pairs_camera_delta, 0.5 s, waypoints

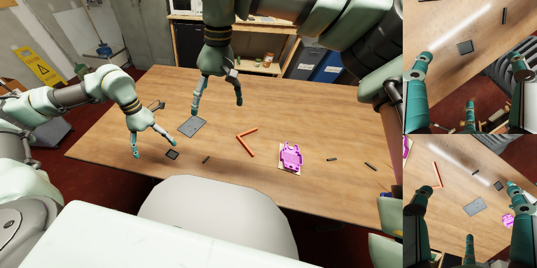R 36 -111 418, 0 64 77, -98 -17 14, 142, tips 0 -82 147, 71 41 147, -71 41 147. L -180 30 524, 23 71 66, 93 4 -36, 142, tips 0 82 147, 71 -41 147, -71 -41 147. Base. Camera 553, 0 -63 -78

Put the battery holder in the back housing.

R: position x=+0 y=+0 z=+0 | L: position x=+45 y=-7 z=+13 rotation rx=+9.3 ry=-1.4 rz=+17.9
